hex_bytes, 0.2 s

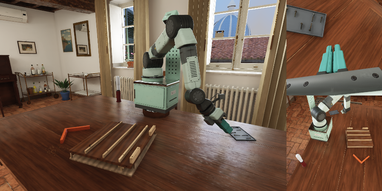R 388 330 652, 71 70 -10, 19 -32 -93, 6. Camera 406, 0 24 97, 100 1 0

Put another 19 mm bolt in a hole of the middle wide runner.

6AE89B6487F07D158DFFF
